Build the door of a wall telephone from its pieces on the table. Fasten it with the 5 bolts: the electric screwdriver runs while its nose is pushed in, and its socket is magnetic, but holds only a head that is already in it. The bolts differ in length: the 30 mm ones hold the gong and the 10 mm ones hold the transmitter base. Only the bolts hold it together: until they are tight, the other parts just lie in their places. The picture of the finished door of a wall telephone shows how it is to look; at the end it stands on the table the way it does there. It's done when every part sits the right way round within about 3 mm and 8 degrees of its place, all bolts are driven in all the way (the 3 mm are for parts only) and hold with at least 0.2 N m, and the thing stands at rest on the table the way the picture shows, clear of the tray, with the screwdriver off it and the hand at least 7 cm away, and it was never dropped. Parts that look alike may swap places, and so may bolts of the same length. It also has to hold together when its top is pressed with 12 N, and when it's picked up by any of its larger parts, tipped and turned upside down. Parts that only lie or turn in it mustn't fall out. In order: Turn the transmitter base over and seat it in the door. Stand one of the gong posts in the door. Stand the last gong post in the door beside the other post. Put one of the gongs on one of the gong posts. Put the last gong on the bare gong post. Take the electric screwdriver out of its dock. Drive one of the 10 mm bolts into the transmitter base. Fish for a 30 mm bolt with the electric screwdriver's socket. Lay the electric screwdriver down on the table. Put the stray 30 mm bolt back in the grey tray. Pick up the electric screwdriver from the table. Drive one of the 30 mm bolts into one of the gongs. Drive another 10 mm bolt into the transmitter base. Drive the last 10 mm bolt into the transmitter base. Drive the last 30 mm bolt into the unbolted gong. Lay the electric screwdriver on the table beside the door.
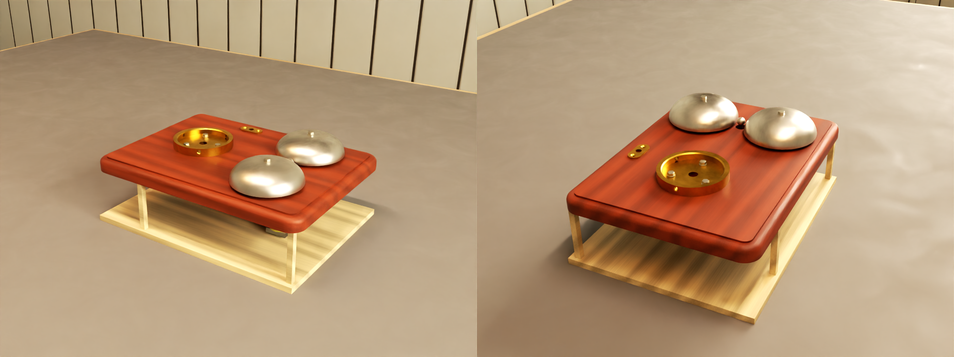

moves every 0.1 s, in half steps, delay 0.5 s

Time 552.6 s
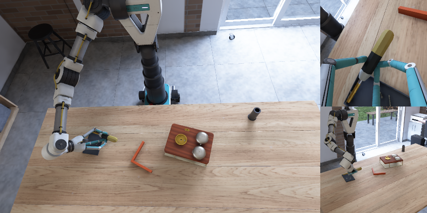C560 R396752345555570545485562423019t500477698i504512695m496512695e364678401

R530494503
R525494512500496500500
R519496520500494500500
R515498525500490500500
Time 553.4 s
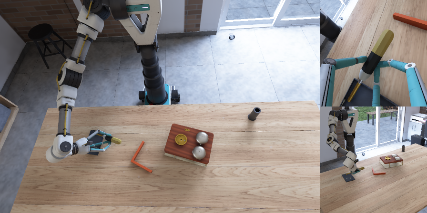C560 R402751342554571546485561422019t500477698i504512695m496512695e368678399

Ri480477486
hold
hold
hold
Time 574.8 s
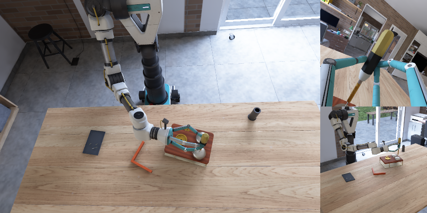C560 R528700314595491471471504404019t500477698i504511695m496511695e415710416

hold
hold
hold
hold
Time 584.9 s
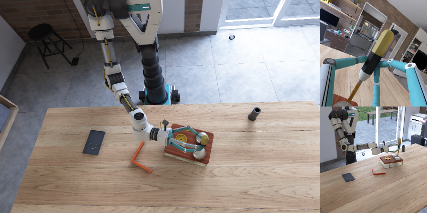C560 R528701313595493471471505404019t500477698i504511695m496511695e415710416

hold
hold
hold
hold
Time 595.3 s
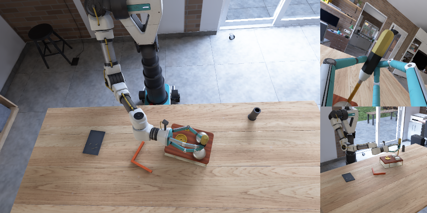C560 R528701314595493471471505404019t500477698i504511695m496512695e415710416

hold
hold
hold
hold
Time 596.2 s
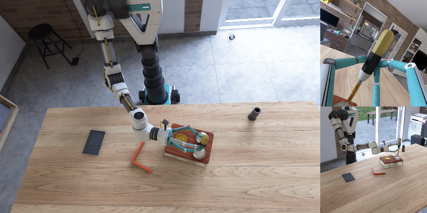C560 R528700313595493471471505404019t500477698i504511695m496512695e415710416

hold
R502498501
R501500503
R501500503
R501502503
R501502503
R501502503
R503502503
R503502503
R503506503
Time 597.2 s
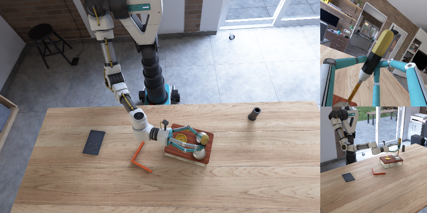C560 R528701313595493471471505404019t500477698i504511695m496512695e415710416

R501510503
R502496501i478480487
R502496501
Rm520479488
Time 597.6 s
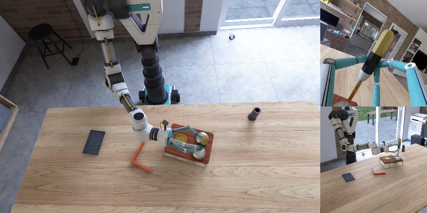C560 R528701313595492471471505404019t500477698i504511695m497512695e415710416

hold
hold
hold
Rm521479487
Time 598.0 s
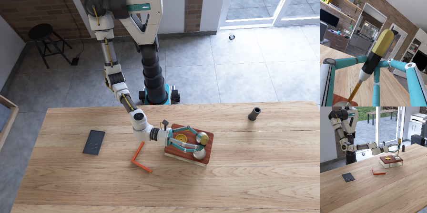C560 R528701314595492471471505404019t500477698i504511695m497512695e416710416

hold
hold
hold
R501496503
R501494503
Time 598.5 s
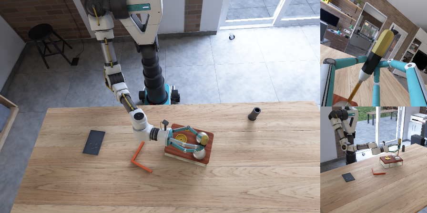C560 R528701313595493471471505404019t500477698i504511695m496512695e415710416

R501490503
R501488503
R503488503
R503490503
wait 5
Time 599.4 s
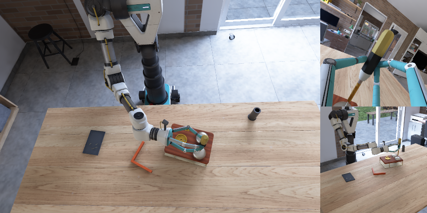C560 R527700313595493471471505404019t500477698i504511695m496512695e415710416

hold
hold
hold
hold
R501498503
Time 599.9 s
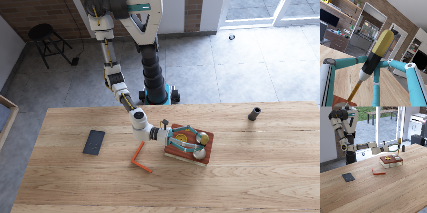C560 R528700314595493471471505404019t500477698i504511695m496512695e415710416

hold
R501500503
R501502503
R501502503
R501502503
hold
R503502503i478481487
R503502503
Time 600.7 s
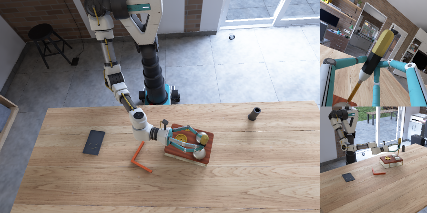C560 R527700314595493471471505404019t500477698i504511695m496512695e415710416

R503504503
R501506503i479479487
R501512503
R502496501
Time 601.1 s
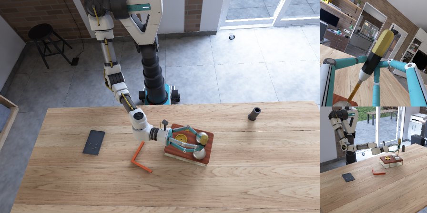C560 R527701314595493471471505404019t500477698i504511695m496512695e415710416

Rm520479488
R502494501
hold
hold
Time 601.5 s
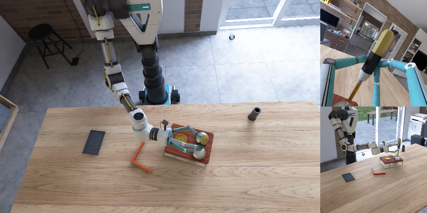C560 R527701314595492471471505404019t500477698i504511695m497512695e415710416

Rm521479487
hold
hold
hold
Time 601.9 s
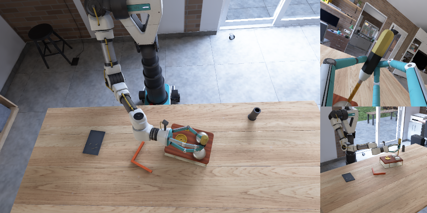C560 R527701314595493471471505404019t500477698i504511695m496511695e415710416

hold
R501494503
R501492503
R503488503
R503488503
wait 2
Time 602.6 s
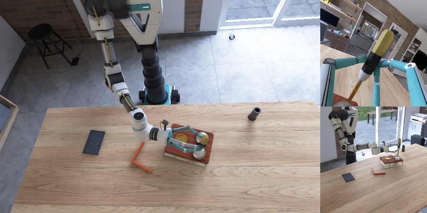C560 R527701314595493471471505404019t500477698i504511695m497511695e415710416

hold
hold
hold
hold
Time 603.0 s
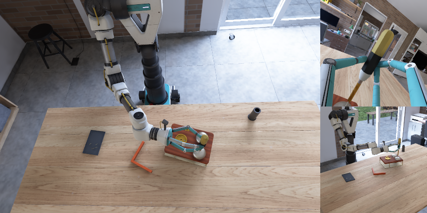C560 R527700314595493471471505404019t500477698i504511695m496511695e415710416

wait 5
R503498503
R503500503
R503502503
R501502503i479480487
R501502503
R501502503
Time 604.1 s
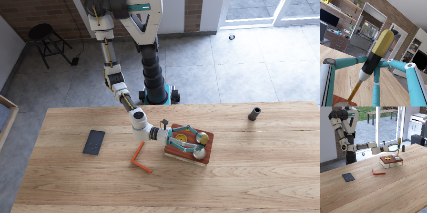C560 R527700314595493471471505404019t500477698i504511695m496511695e415710416

R503504503
hold
R502498501
R502496501
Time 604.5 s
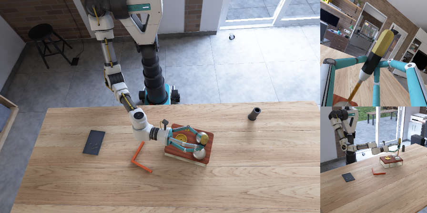C560 R527701314595493471471505404019t500477698i504511695m496512695e415710416

hold
hold
hold
hold
hold
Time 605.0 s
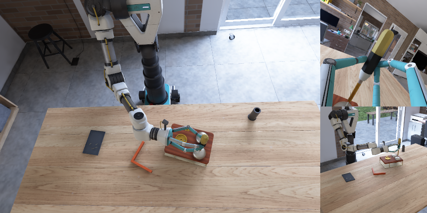C560 R528701314595492471471505404019t500477698i504511695m497512695e415710416

hold
hold
hold
hold
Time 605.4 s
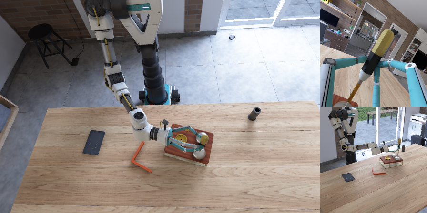C560 R527701314595493471471505404019t500477698i504511695m497512695e415710416

R501496503
R501492503
hold
R501490503
hold
Rm521480487
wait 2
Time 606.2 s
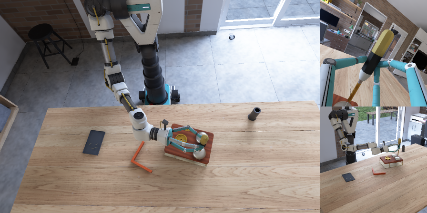C560 R527701314595493471471505404019t500477698i504511695m496512695e415710416

Rm520479487
hold
hold
hold
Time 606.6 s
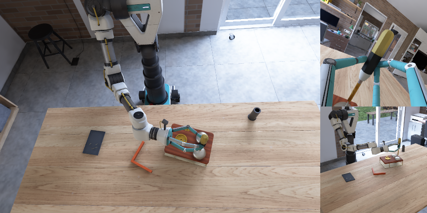C560 R527700314595493471471505404019t500477698i504511695m496512695e415710416

hold
hold
R503498503
R503500503
R503502503
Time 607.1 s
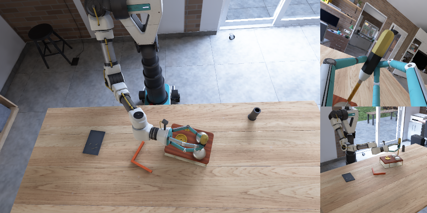C560 R527700314595493471471505404019t500477698i504511695m496512695e415710416

R501502503
R501502503
R501502503
hold
R501502503
R501504503
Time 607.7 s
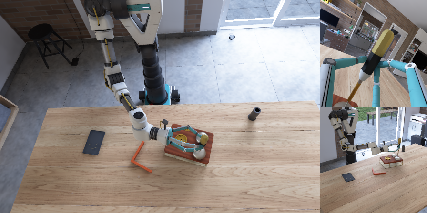C560 R527700314595493471471505404019t500477698i504511695m496512695e415710416

R502498501
hold
R504496502
hold
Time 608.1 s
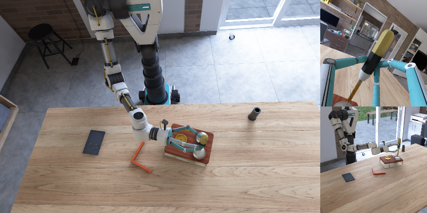C560 R527701314595492471471505404019t500477698i504511695m496512695e415710416

hold
hold
hold
hold
hold
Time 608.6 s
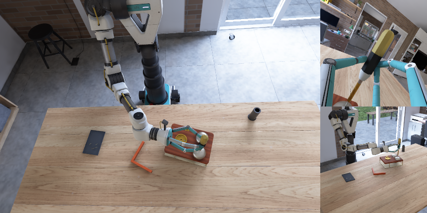C560 R527701314595493471471505404019t500477698i504511695m496511695e415710416

R501498503
hold
R501496503
R502494501
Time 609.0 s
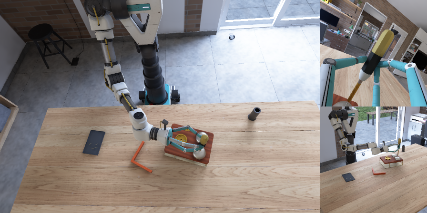C560 R527701314595493471471505404019t500477698i504511695m496511695e415710416

R502492501
R500492500
Rm521479487
hold
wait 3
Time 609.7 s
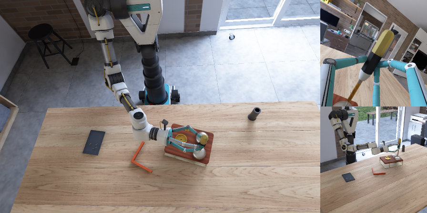C560 R527701314595493471471505404019t500477698i504511695m496511695e415710416

hold
hold
hold
hold
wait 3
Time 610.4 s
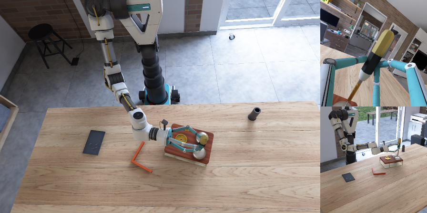C560 R527700313595493471471505404019t500477698i504511695m496512695e415710416

hold
hold
hold
hold
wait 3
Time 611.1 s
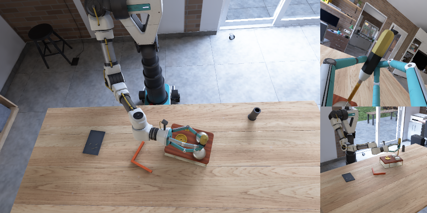C560 R527700313595493471471505404019t500477698i504511695m496512695e415710416

hold
hold
hold
hold
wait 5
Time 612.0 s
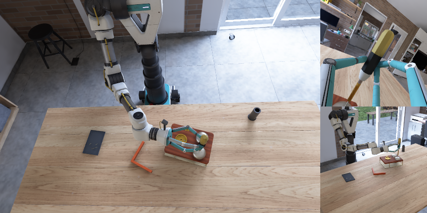C560 R527700313595493471471505404019t500477698i504511695m496512695e415710416

hold
hold
hold
hold
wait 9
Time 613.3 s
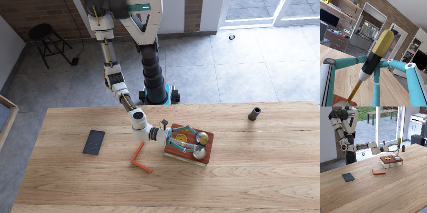C560 R527700313595493471471505404019t500477698i504511695m496512695e415710416

hold
Ri480480488
hold
hold
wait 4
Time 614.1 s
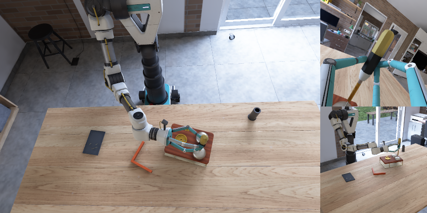C560 R527700313595493471471505404019t500477698i504511695m496512695e415710416

hold
hold
hold
hold
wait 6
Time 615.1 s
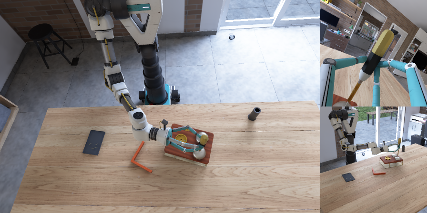C560 R527700313595493471471505404019t500477698i504511695m496512695e415710416

hold
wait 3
R503498503
R503500503
R503502503
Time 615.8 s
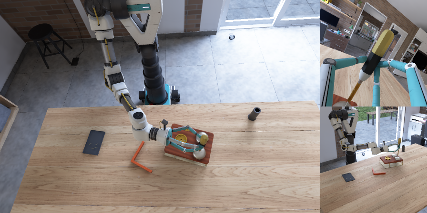C560 R527700313595493471471505404019t500477698i504511695m496512695e415710416

hold
R501502503
hold
R501502503
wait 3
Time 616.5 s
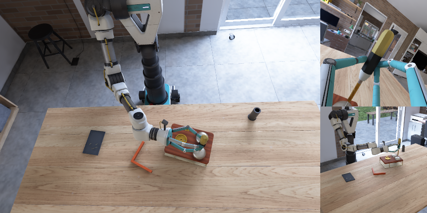C560 R527701314595493471471505404019t500477698i504511695m496512695e415710416

R502498501
hold
hold
R503496503
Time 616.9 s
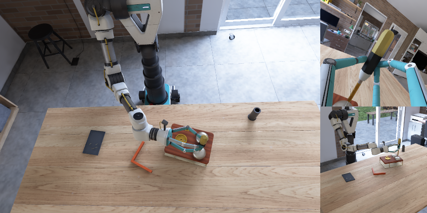C560 R527701314595492471471505404019t500477698i504511695m497512695e415710416

hold
hold
hold
hold
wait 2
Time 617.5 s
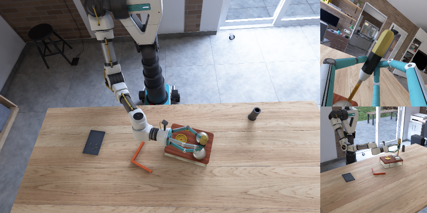C560 R527701314595493471471505404019t500477698i504511695m496512695e415710416

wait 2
R502496501
R501496503
R503496503
R504496506
hold
R504496506
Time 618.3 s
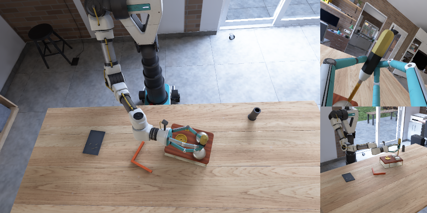C560 R527701314595493471471505404019t500477698i504511695m496512695e415710416

hold
hold
hold
hold
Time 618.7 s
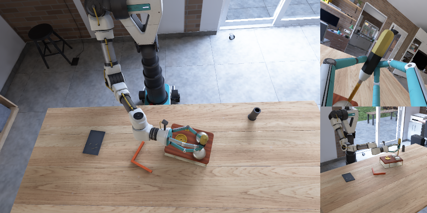C560 R527701314595493471471505404019t500477698i504511695m496512695e415710417

R501496503
hold
hold
hold
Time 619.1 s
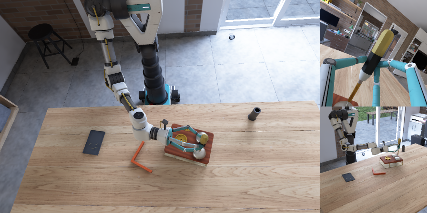C560 R527701314595493471471505404019t500477698i504511695m496512695e415710417

hold
hold
hold
hold
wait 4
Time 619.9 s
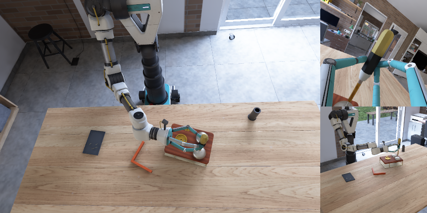C560 R527701314595493471471505404019t500477698i504511695m496512695e415710417

hold
hold
hold
hold
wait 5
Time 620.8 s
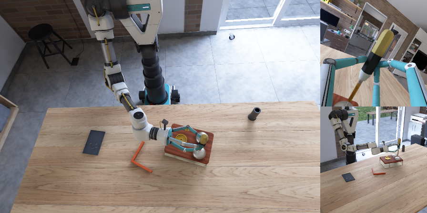C560 R527701314595493471471505404019t500477698i504511695m496512695e415710417

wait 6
R503498503
hold
R503500503
hold
R501502503m521479487
hold
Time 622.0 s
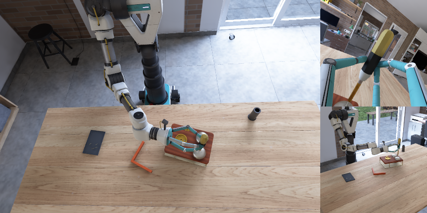C560 R527701314595493471471505404019t500477698i504511695m496512695e415710417

R501504503
R504496502
hold
R502496501m520479488
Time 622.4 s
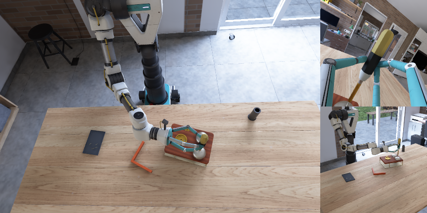C560 R527701314595493471471505404019t500477698i504511695m497512695e415710417

hold
hold
hold
hold
hold
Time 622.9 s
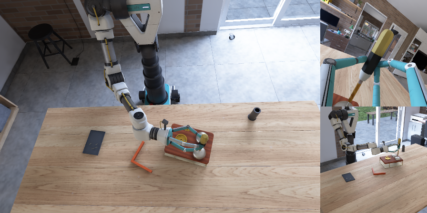C560 R527701314595493471471505404019t500477698i504511695m497512695e415710417

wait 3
R503496503
R503494503m521479487
hold
R503494503
hold
R503496503
hold
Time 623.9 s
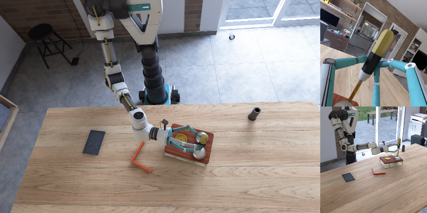C560 R527701314595493471471505404019t500477698i504511695m496512695e415710417

hold
hold
hold
hold
